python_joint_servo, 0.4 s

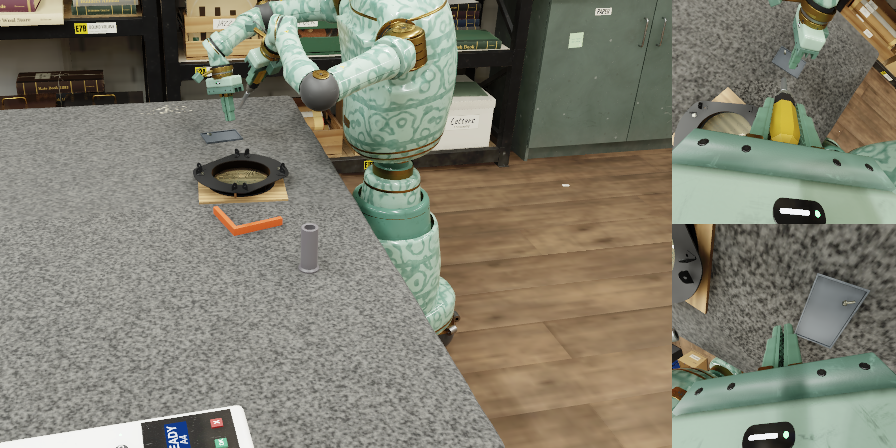R joints 80 45 -83 100 116 -91 43, 473 -171 84, -11 26 -96, 58 -77 -28, 3. L joints 89 36 -73 128 97 -80 53, 424 1 259, 23 -58 -78, -89 -45 7, 29. Torso joints 279. Base. Camera 816 2150 975, -25 -84 -47, -96 27 4
right.servo_j([1.388, 0.793, -1.454, 1.753, 2.026, -1.591, 0.749])
right.gripper.move(0.003)
left.servo_j([1.551, 0.627, -1.277, 2.231, 1.691, -1.395, 0.918])
left.gripper.move(0.029)
torso.move(0.279)
base.move(0.000, 0.000, 0.000)

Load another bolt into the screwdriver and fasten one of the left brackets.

right.servo_j([1.421, 0.799, -1.479, 1.710, 2.132, -1.522, 1.135])
right.gripper.move(0.000)
left.servo_j([1.549, 0.625, -1.277, 2.227, 1.688, -1.393, 0.914])
left.gripper.move(0.019)
